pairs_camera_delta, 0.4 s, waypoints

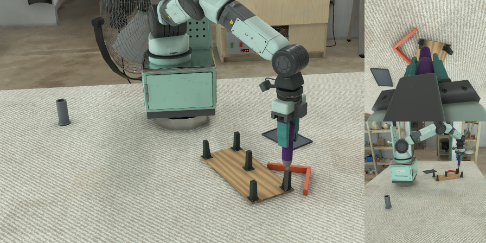R 286 48 1444, 5 91 42, -67 34 -66, 35. Camera 840, -4 -91 -42

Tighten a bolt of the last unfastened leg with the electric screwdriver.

position x=+0 y=+1 z=+1 grip=-35
